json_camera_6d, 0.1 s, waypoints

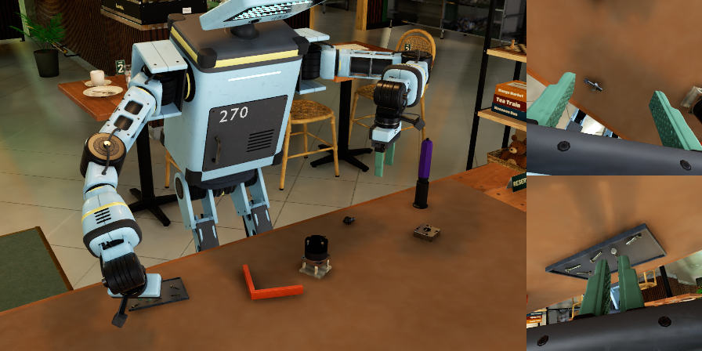R -284 287 1411, 2 41 91, -100 0 2, 10. L 338 -26 1652, 1 92 40, -48 36 -80, 80. Camera 870, -1 -91 -40
{"right": {"position": [-0.284, 0.287, 1.411], "rotation": [-0.012, 0.913, -0.408, -1.000, -0.003, 0.022], "gripper": 0.010}, "left": {"position": [0.338, -0.026, 1.652], "rotation": [0.875, 0.189, -0.446, -0.484, 0.356, -0.799], "gripper": 0.080}}

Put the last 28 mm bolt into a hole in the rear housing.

{"right": {"position": [-0.285, 0.297, 1.430], "rotation": [-0.010, 0.912, -0.411, -1.000, -0.003, 0.017], "gripper": 0.010}, "left": {"position": [0.338, -0.026, 1.652], "rotation": [0.876, 0.191, -0.444, -0.483, 0.351, -0.802], "gripper": 0.080}}
